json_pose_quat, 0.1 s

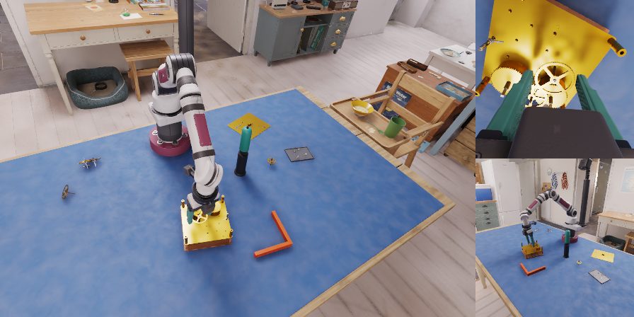R 434 -72 78, -18 0 -98, 2 -100 0, 55. Camera 864 -286 812, -57 43 -70, 51 85 11
{"arm": {"position": [0.434, -0.072, 0.078], "rotation": [0.000, -0.996, -0.012, 0.089], "gripper": 0.055}}

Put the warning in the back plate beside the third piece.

{"arm": {"rotation": [-0.001, -0.996, -0.011, 0.088], "gripper": 0.065}}
